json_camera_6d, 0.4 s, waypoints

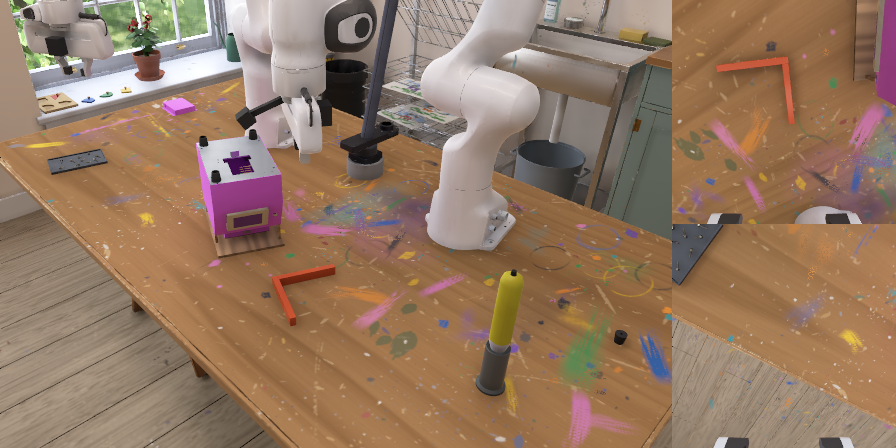R -585 -347 1298, 0 85 53, 96 16 -24, 36. L -61 -133 1018, 0 84 54, -23 -53 82, 42. Camera 735, 0 -84 -54
{"right": {"position": [-0.585, -0.347, 1.298], "rotation": [0.289, -0.509, 0.811, 0.957, 0.156, -0.243], "gripper": 0.036}, "left": {"position": [-0.061, -0.133, 1.018], "rotation": [-0.974, 0.123, -0.192, -0.228, -0.527, 0.819], "gripper": 0.042}}

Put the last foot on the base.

{"right": {"position": [-0.585, -0.347, 1.298], "rotation": [0.289, -0.509, 0.811, 0.957, 0.156, -0.243], "gripper": 0.036}, "left": {"position": [0.032, -0.070, 0.918], "rotation": [-0.973, 0.129, -0.193, -0.232, -0.520, 0.822], "gripper": 0.042}}
